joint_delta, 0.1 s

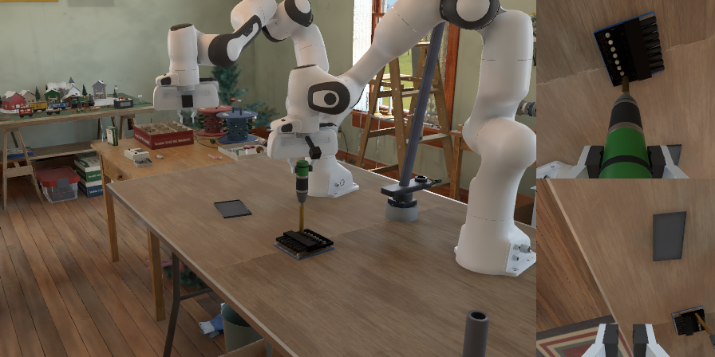R joints -103 30 107 126 -31 67 -52, 560 -391 326, 0 0 -100, -95 30 0, 12. L joints 29 1 23 136 -1 43 -52, 369 -34 219, 2 0 -100, 97 -26 2, 35. Camera 1202 1146 635, -50 -82 -30, -85 52 -2

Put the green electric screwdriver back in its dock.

R500500501499501502500500 L499489500501507507494465
